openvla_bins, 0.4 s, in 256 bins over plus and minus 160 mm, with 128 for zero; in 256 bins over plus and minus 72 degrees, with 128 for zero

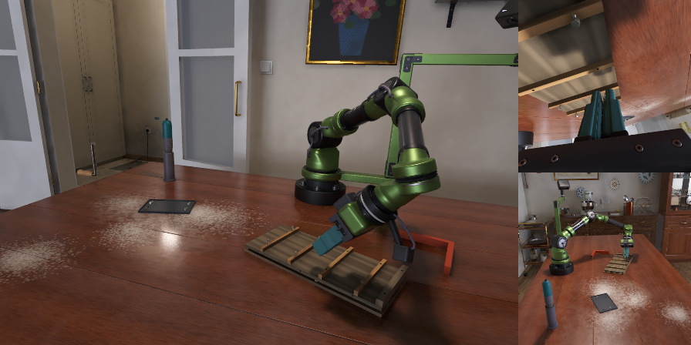R 123 142 608, -54 62 56, -68 6 -73, 6. Camera 371, 3 -96 -27

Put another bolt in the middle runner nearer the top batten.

140 146 118 133 124 130 0
